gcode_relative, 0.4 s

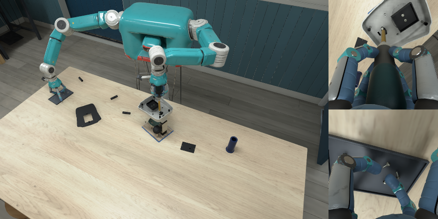R 365 -635 17, -1 0 -100, -69 72 0, 12, tips 0 -13 111, 96 0 109, 0 13 112, -94 0 110. L 484 165 338, -2 0 -100, -34 -94 1, 22, tips 0 20 122, 17 0 122, 0 -16 123, -18 0 123. Base. Camera 1230 432 1079, -64 -21 -74, -30 96 -1

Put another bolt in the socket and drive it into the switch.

T1 G91 G1 X-0.5 Y-0.1 Z-12.8 A0.0 B0.0 C0.0 S12.5
T2 G91 G1 X-50.6 Y-44.8 Z20.9 A-14.8 B0.3 C-0.1 S7.7
T2 M100 (thumb) 0.0 0.0 0.9
T2 M100 (index) 0.0 0.0 1.0
T2 M100 (middle) 0.0 0.0 1.0
T2 M100 (ring) 0.0 0.0 0.9
